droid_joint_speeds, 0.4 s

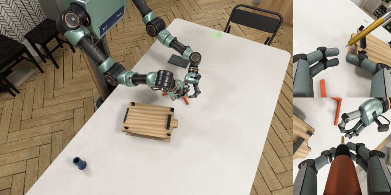R joints 41 3 78 31 -103 -56, 651 -148 248, 23 47 -85, 34 78 52, 18, tips 0 -19 146, 12 17 146, -12 17 145. L joints 43 -12 36 55 -61 29, 673 -80 134, 27 -84 -47, -80 -46 38, 11, tips 0 15 130, 12 -13 131, -12 -13 131. Torso joints 750. Base. Camera 828 -720 1088, -32 45 -83, 86 52 -5

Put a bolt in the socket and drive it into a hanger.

[0.27, 0.11, -0.30, -0.39, -0.22, -0.03, 0.97, 0.000, 0.000, 0.000, 0.000, 0.000, 0.000, 0.000, 0.000, 0.000, -0.26, 0.17, 0.45, -0.37, -0.38, -1.32, 0.91, 0.000, 0.000, 0.000, 0.000, 0.000, 0.000, 0.000, 0.000, 0.000, 0.000, 0.000, 0.000, 0.000]
